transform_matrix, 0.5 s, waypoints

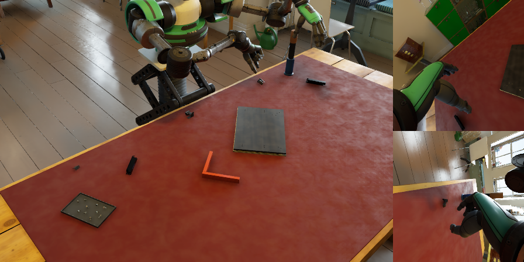R 346 207 873, 43 21 -88, -52 86 -5, 27, tips 15 18 124, 15 76 125, 6 44 74, -10 40 66, -21 39 59. L 574 232 1077, 0 0 -100, -100 0 0, 96, tips 15 12 123, 21 -106 124, 4 -106 125, -13 -107 122, -28 -104 102. Base. Camera 1451 -1124 1720, -62 54 -58, 66 75 0
right matrix: -0.739 -0.515 0.434 0.346 -0.471 0.856 0.214 0.207 -0.482 -0.047 -0.875 0.873; gripper: 0.027; thumb: 0.015 0.018 0.124; index: 0.015 0.076 0.125; middle: 0.006 0.044 0.074; ring: -0.010 0.040 0.066; little: -0.021 0.039 0.059
left matrix: 0.000 -1.000 0.001 0.574 -1.000 0.000 0.001 0.232 -0.001 -0.001 -1.000 1.077; gripper: 0.096; thumb: 0.015 0.012 0.123; index: 0.021 -0.106 0.124; middle: 0.004 -0.106 0.125; ring: -0.013 -0.107 0.122; little: -0.028 -0.104 0.102
base: 0.000 0.000 0.000

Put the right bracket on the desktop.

right matrix: -0.562 -0.714 0.416 0.310 -0.677 0.687 0.264 0.261 -0.475 -0.133 -0.870 0.822; index: 0.016 0.076 0.125; middle: 0.006 0.044 0.075; ring: -0.010 0.040 0.065
left matrix: 0.000 -1.000 0.002 0.575 -1.000 0.000 0.000 0.232 0.000 -0.002 -1.000 1.077
